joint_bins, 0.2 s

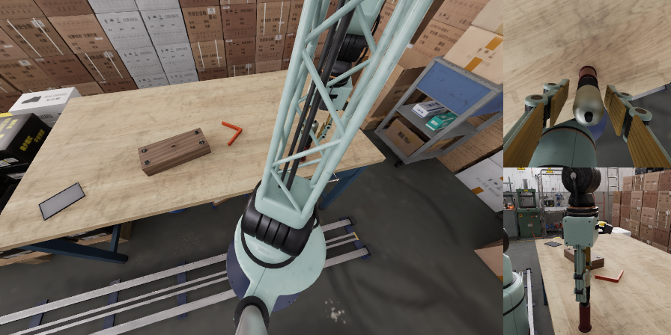R joints 85 12 142 0 26 -10, 67 -421 160, 0 0 -100, -97 -26 0, 62. Torso joints 9. Base. Camera 17 148 668, 29 -49 -82, -86 -51 0

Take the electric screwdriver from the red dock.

128 128 128 128 128 128 34 128 128 128 128
